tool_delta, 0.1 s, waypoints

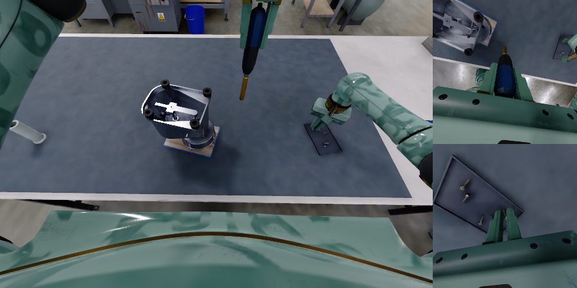R 404 560 375, 0 100 0, -89 0 46, 8. L 71 189 328, 0 100 0, 100 0 -2, 28. Base. Head 1 62. Camera 1353, 0 89 46, 100 0 0

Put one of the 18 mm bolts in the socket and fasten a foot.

R498499505500500500501 L500500499500501499490 B500500500
